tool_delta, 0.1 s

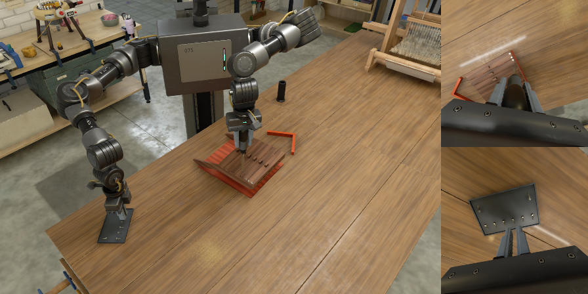R -372 958 732, 0 100 0, 3 0 100, 9. L 59 759 880, 0 100 0, -98 0 -17, 35. Base. Camera 1008, -2 66 75, 100 3 0

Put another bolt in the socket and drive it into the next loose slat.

R500500501500500500501 L500500500500500500490 B500500500
